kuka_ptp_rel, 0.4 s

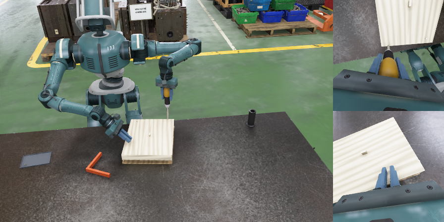R joints 64 12 -85 80 -109 40 -9, 496 136 82, 20 68 -70, 96 -28 0, 10. L joints 79 90 -75 131 -87 92 16, 310 355 206, 1 -1 -100, -42 -91 1, 36. Torso joints 379. Base. Camera 1708 288 1035, -84 4 -55, 7 100 -4

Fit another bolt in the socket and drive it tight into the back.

R: GRIP(9.8)
L: PTP_REL {A1 -0.01, A2 0.45, A3 0.12, A4 0.67, A5 0.16, A6 -0.02, A7 0.24}
L: GRIP(0.2)
